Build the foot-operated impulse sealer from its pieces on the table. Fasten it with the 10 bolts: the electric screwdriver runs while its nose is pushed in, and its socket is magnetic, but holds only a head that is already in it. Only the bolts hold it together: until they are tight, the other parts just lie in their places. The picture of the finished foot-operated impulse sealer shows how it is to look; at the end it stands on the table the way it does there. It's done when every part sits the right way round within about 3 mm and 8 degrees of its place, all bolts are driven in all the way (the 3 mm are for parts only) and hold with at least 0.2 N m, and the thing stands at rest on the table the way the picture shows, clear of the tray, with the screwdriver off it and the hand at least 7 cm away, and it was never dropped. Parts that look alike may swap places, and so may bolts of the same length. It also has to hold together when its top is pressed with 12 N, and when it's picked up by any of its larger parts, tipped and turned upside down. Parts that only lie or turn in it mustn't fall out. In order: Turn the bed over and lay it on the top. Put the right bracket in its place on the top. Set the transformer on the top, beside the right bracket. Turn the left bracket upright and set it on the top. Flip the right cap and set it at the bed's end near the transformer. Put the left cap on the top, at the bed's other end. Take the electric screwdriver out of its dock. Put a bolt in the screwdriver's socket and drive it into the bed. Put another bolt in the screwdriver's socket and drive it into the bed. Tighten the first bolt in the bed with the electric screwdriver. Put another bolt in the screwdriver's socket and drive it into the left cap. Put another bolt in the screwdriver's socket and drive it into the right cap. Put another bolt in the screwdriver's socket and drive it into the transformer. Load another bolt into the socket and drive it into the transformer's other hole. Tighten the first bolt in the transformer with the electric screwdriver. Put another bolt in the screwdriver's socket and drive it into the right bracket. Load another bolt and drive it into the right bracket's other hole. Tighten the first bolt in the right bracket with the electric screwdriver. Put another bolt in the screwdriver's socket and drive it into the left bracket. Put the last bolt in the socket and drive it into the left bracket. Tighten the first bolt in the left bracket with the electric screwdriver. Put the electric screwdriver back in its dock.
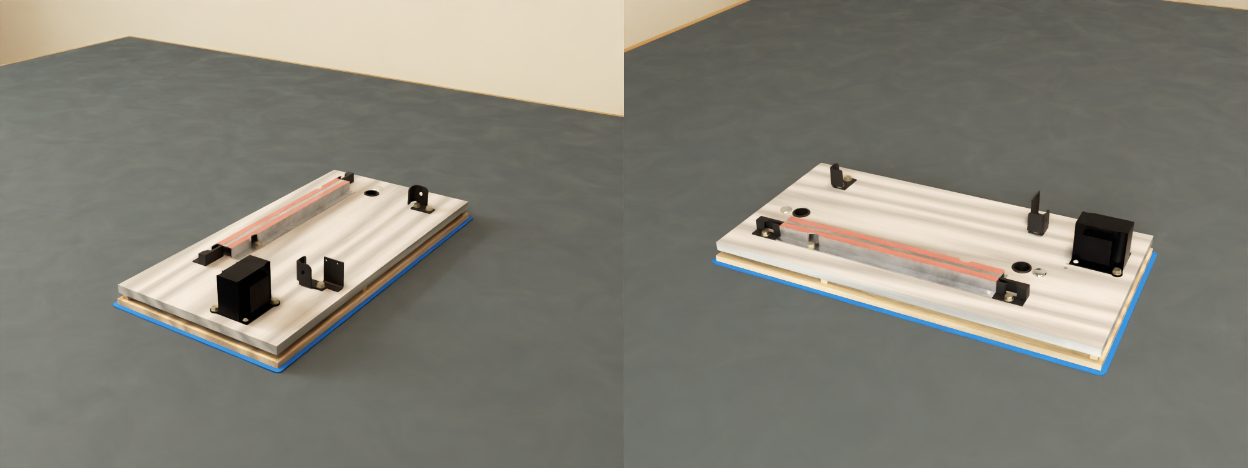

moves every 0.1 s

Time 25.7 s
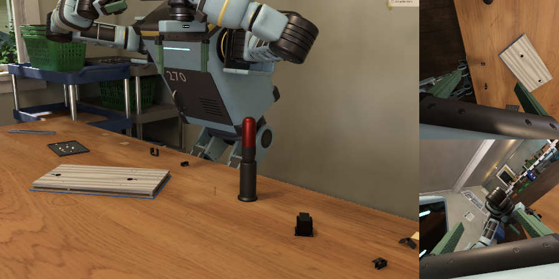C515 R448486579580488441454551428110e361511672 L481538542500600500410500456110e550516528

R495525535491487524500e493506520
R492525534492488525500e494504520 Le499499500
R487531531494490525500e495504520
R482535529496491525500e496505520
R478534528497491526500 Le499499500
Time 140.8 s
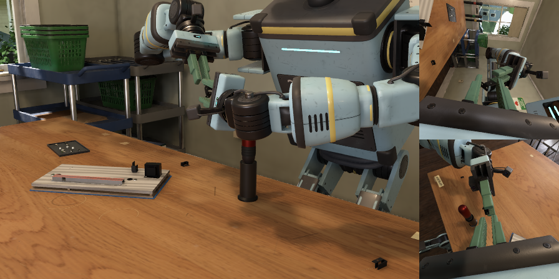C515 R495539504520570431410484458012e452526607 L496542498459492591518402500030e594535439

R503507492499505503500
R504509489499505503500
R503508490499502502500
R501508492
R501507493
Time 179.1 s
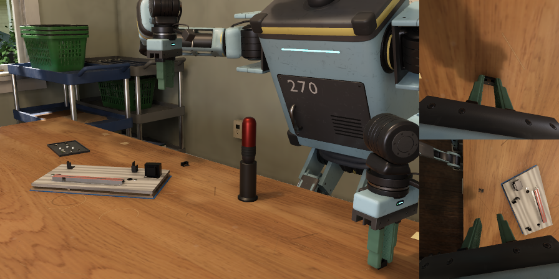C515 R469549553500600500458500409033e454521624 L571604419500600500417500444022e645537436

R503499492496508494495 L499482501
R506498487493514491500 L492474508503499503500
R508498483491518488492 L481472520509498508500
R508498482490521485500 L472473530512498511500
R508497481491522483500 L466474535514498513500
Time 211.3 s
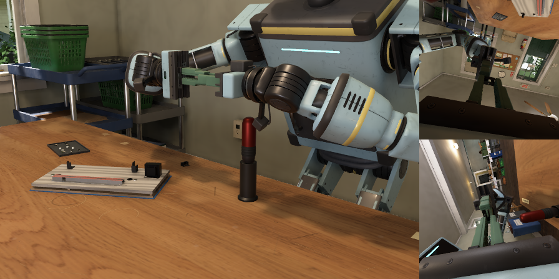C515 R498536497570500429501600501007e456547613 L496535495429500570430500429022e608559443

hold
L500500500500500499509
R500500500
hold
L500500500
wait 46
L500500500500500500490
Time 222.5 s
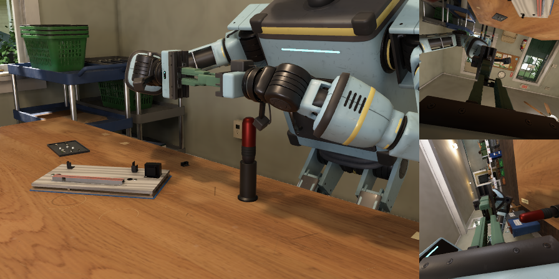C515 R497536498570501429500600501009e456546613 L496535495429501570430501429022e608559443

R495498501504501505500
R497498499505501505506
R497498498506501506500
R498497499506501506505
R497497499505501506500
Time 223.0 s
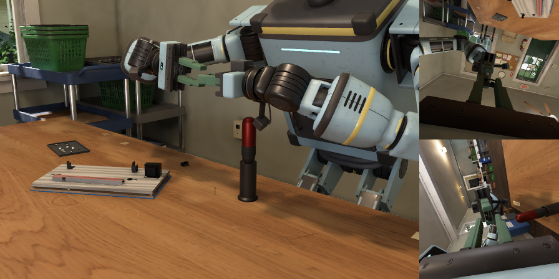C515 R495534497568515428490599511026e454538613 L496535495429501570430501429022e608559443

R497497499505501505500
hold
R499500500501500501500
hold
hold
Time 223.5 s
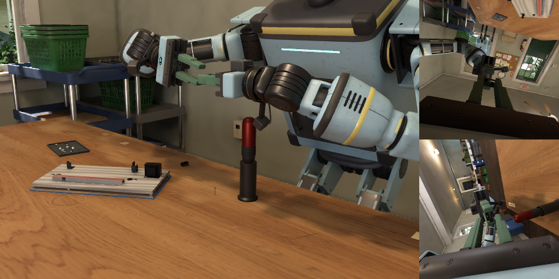C515 R494534497566521428485598515026e453535612 L496535495429501570430501429022e608559443

hold
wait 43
R502500498501498500500
R505501495502496500500
R506501494501496500500
R504501494
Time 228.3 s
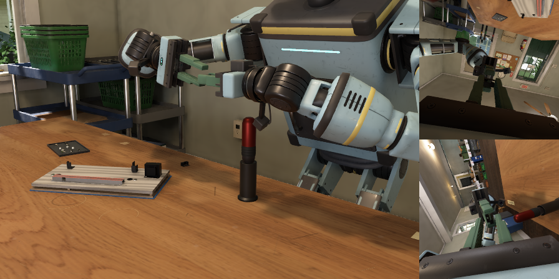C515 R496534495569522432484597516026e453535609 L496535495429501570430501429022e608559443

R503501496
R504501497
R504501497
R503501497
R502501498
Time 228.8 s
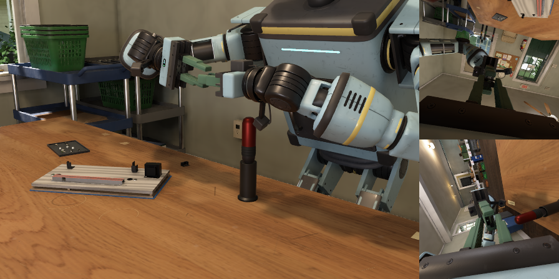C515 R498535493570522432484597516026e453535607 L496535495429501570430501429022e608559443

hold
hold
hold
Re501508498
hold
R500500500501500500500
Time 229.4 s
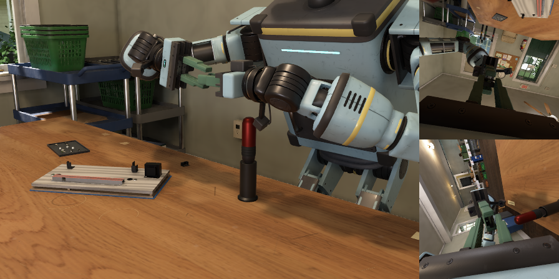C515 R498535493569522432484597516026e453538606 L496535495429501570430501429022e608559443

hold
hold
hold
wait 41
R500500500500500500494
hold
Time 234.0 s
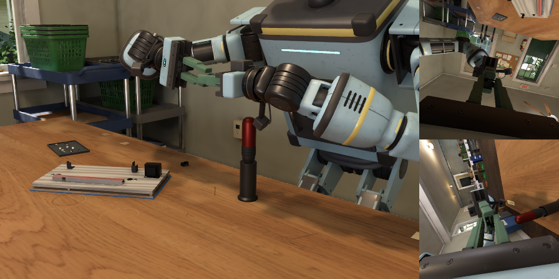C515 R498535493569523432484597517020e453537606 L496535495429501570430501429022e608559443

R500500500500500500494
hold
R500500500500500500495
hold
R500500500500500500495
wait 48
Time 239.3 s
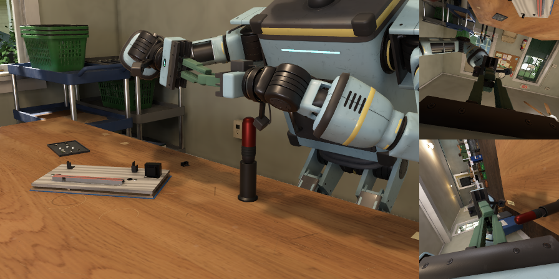C515 R498535493569523432484597516014e453537606 L496535495429500570430501429022e608559443

L500500500500500500514
L500500500500500500506
hold
hold
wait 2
L503500497
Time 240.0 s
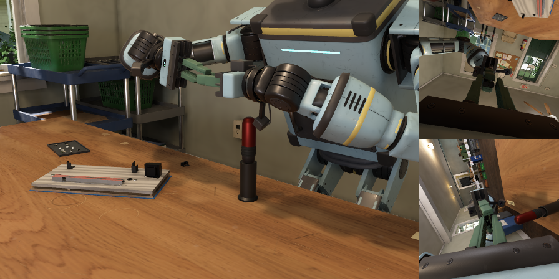C515 R498535493569523432484597517013e453537606 L496535495429500570430501429028e608559443

L508500492
L515500485
L523500478499500500500
L531503474494500496500
L537507474486501491500
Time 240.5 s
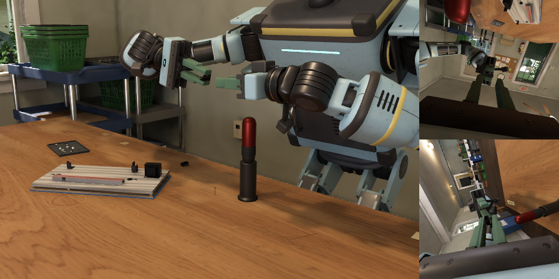C515 R498535493569523432484597517013e453537606 L508536484429508570430499429028e618558441

R497505500503501501500 L540509476480501487500
R490513501509502502500 L541510479477502485500
R483523503517503503500 L543511479475503484504
R476532504523505504500 L543512477475503484500e526463494
R472538505526507506500 L543513476476503483500
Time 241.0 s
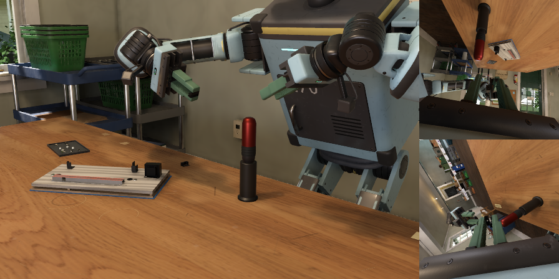C515 R490546495564544437481588543013e452532606 L531542472440555558426489434032e636538434

R471539506527508507500 L544512477476504483500
R471539507527510507500 L545511477477505482500
R470538508526511508500 L546509477477505482500
R470537507525512509500 L545508477478506482503
R470536507524513510500 L546507477478506481500
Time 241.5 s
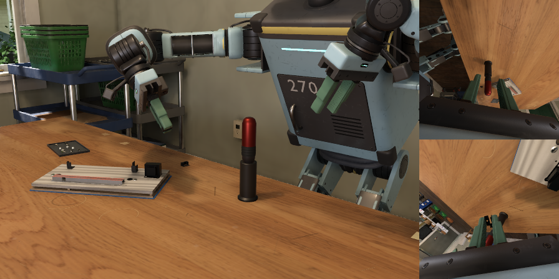C515 R473567498544579457484554583013e451524600 L556547459469590531417489446035e644526434

R470535507523514511500 L545507476478506481495e507484501
R470535507523515511500 L544507476479507481500
R470535508522515512500 L538505479482506483500
R469534508520515513500 L528503484487505487500
R469533507519516514500 L516501490492503492500
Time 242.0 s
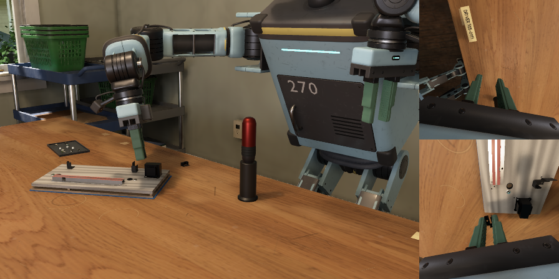C515 R457586503516598485504515599013e452521589 L576550449498600502410499456030e648521435

R470532507518516514500 L506501496
R477528505513512512500
R489524503507506507500 L500500500500500499500
R498517501e502503493
R500508501500501500500
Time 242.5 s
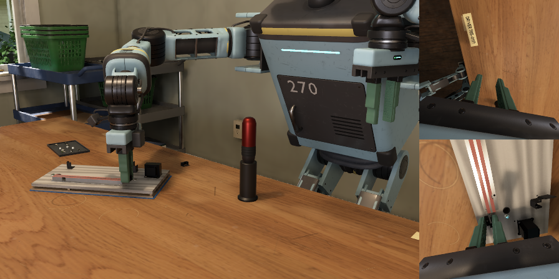C515 R449599505500600500517500598013e455523579 L577550448500600500410500456030e648521435

hold
hold
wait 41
R500501500
R500505500
R500508500500499499500
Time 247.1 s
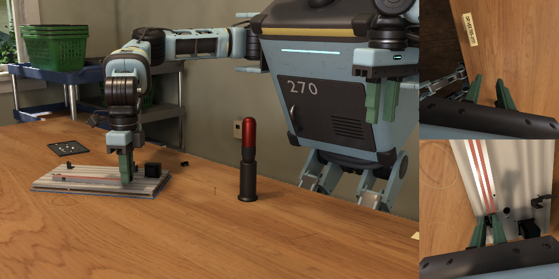C515 R449599505501600499518500598013e455523579 L577550448500600500410500456030e648521435

R499507500
R499504500
hold
hold
hold
hold
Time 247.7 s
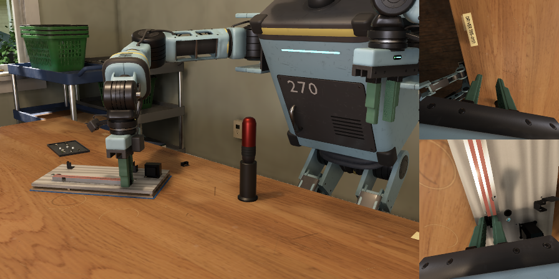C515 R449601505502600500517500599013e455524578 L577550448500600500410500456030e648521435

Re500507502
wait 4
R499501500
hold
R499501501
hold
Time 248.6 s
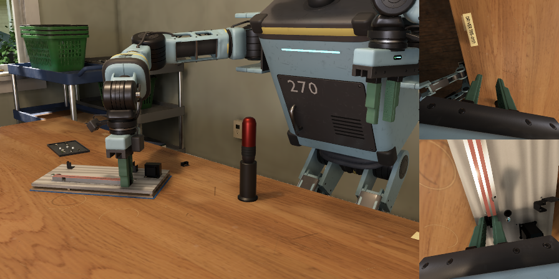C515 R448601505502600499517500599013e455526579 L577550448500600500410500456030e648521435

hold
hold
hold
hold
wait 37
R500501500500500500514
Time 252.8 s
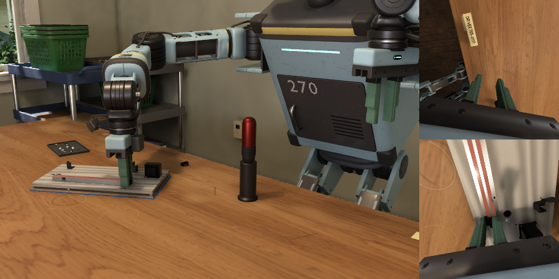C515 R448601505502600500517500599013e455526579 L577550448500600500410500456030e648521435

R500501500500500500508
R500501500
hold
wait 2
R500500500
R499495500
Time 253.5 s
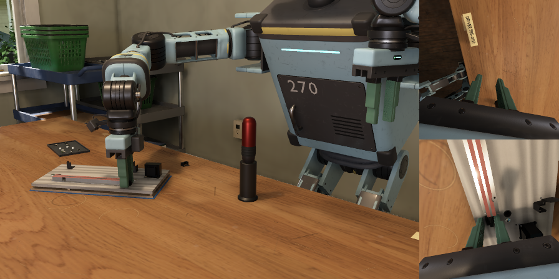C515 R448601505502600500517500599021e455526579 L577550448500600500410500456030e648521435

R499489500500500500505
R500485500
R500486500
R500492500
hold
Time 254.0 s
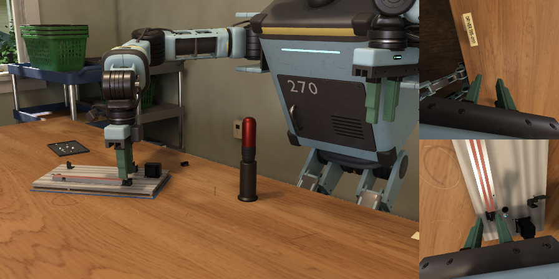C515 R448595505502600500517500599026e454523580 L577550448500600500410500456030e648521435

hold
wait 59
R500496500
R501487500
R505480506500500499500
R514480519500499497500
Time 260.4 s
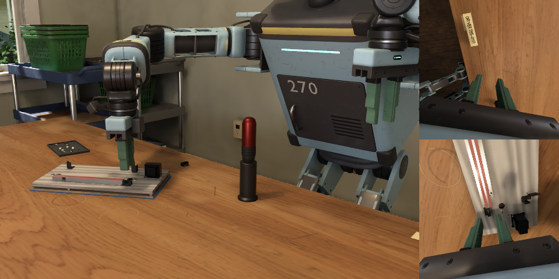C515 R450589507503600500517500599026e454521582 L577550448500600500410500456030e648521435

R522485530500497495505
R526491536500496495500
R528496537500496494500
R529499537500496494500
R529500538500496494500
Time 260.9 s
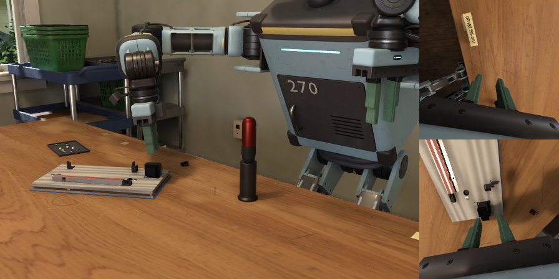C515 R464586526512599499510499600031e451520601 L577550448500600500410500456030e648521435

R529502538500496494500
R528504537500496494503
R529506537500496494500
R529508537500496494497e505503532
R528510536500496494500 Le500499500
